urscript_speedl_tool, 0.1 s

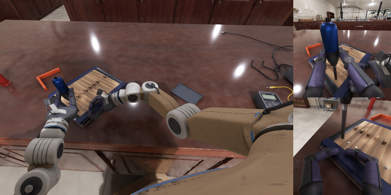R -271 507 345, -91 41 -10, -11 0 99, 14, tips 0 -16 130, 0 15 131. L -292 378 345, -11 9 99, 99 -2 11, 23, tips 0 -6 151, 0 -46 156. Base. Head -28 50. Camera 539, 0 77 64, 100 0 0

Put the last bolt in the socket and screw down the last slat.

speedl(in_tool([0.000, 0.000, 0.000, 0.00, 0.00, 0.00]), a=5) # right
rq_move(226) # right
set_thumb([0.000, 0.000, 0.000]) # right
set_index([0.000, 0.000, 0.000]) # right
speedl(in_tool([0.000, 0.000, 0.000, 0.00, 0.00, 0.00]), a=5) # left
rq_move(237) # left
set_thumb([0.000, 0.000, 0.000]) # left
set_index([0.000, 0.000, 0.000]) # left
set_base([0.000, 0.000, 0.00])
set_head([0.00, 0.00])
